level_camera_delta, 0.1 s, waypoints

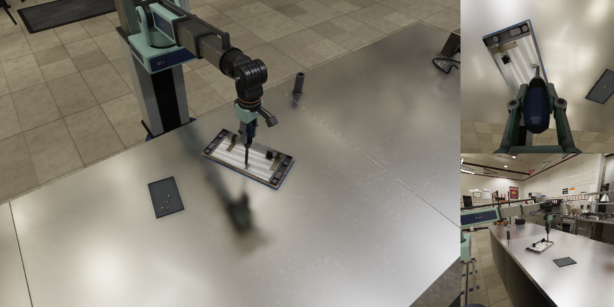R 52 696 703, 0 100 -1, -72 0 -70, 30. Base. Camera 1647, -1 74 67, 100 1 0

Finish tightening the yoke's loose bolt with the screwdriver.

R500514501500501500471 B500500500
